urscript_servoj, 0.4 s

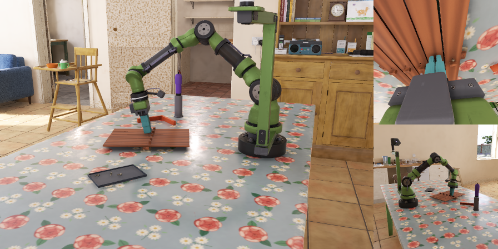R joints 18 48 32 86 -51 78 -20, 449 16 34, -19 -7 -98, 35 -94 0, 6. Camera -163 1224 426, 33 -90 -27, -94 -35 0
servoj([0.3091, 0.8350, 0.5643, 1.4986, -0.8826, 1.3633, -0.3522])
rq_move(238)

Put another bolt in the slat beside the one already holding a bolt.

servoj([0.3097, 0.8362, 0.5635, 1.4958, -0.8833, 1.3647, -0.3548])
rq_move(225)
